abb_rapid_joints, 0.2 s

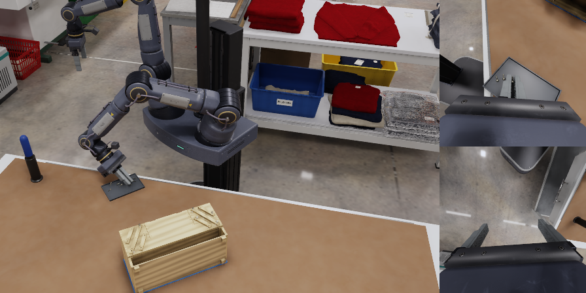R joints 81 -11 28 102 -7 72 -7, 234 -489 311, 0 0 -100, 71 71 0, 110. L joints -44 85 -12 66 -25 85 -19, 411 -6 19, -20 68 -70, 96 27 0, 6. Torso joints 506. Base. Camera 1134 1082 1186, -60 -51 -62, -66 75 2
T_ROB_R: MoveAbsJ [81.3,-11.3,27.9,101.6,-6.9,72.5,-6.9], vmax, fine, tool0;
T_ROB_R: g_MoveTo 109.8;
T_ROB_L: MoveAbsJ [-43.6,84.9,-11.6,65.7,-25.5,84.7,-19.4], vmax, fine, tool0;
T_ROB_L: g_MoveTo 6.1;
Set_torso [505.8];
Set_base [0.0,0.0,0.0];

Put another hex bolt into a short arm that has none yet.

T_ROB_R: g_MoveTo 110.0;
T_ROB_L: MoveAbsJ [-43.7,84.7,-11.5,66.0,-25.4,84.5,-19.3], vmax, fine, tool0;
T_ROB_L: g_MoveTo 0.0;
Set_base [0.0,0.1,0.0];
